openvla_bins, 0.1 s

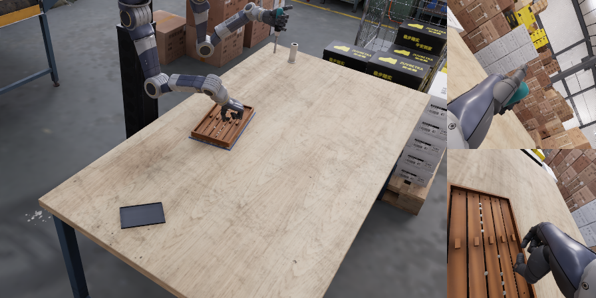R 33 -122 1845, -7 78 62, 88 -24 40, 4, tips 18 33 106, 18 61 108, 6 44 75, -10 40 66, -21 39 60. L 255 -586 1929, 0 46 -89, -99 -10 -5, 0, tips 65 -96 78, 21 -46 89, 5 -39 82, -11 -37 77, -30 -55 80. Base. Camera 1115, 7 -78 -62

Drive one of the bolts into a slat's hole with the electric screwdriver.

128 128 128 128 128 128 11 128 128 128 128 128 128 128 128 128 128 128 128 128 128 128 118 137 121 127 135 134 0 128 128 128 128 128 128 128 128 128 128 128 128 128 128 128 128 128 128
